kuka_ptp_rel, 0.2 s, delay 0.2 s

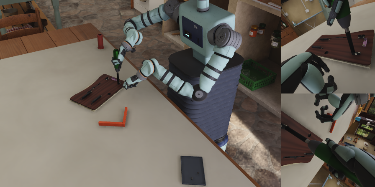R joints 53 49 -48 122 39 -85 7, 564 -146 165, 76 -44 -48, 41 90 -18, 0, tips 57 79 66, 17 28 69, 4 21 56. L joints 38 12 -36 103 40 -92 80, 497 -30 40, -4 -33 -94, -99 11 0, 4, tips 15 -27 90, 15 -52 92, 5 -36 62. Torso joints 206. Base. Camera 1100 1189 1003, -39 -70 -59, -88 48 0

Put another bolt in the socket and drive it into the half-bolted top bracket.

R: PTP_REL {A1 -0.09, A2 -0.03, A3 -0.01, A4 0.20, A5 -0.05, A6 -0.20, A7 0.14}
L: PTP_REL {A1 -0.02, A2 -0.01, A3 -0.01, A4 0.06, A5 -0.02, A6 -0.04, A7 0.03}
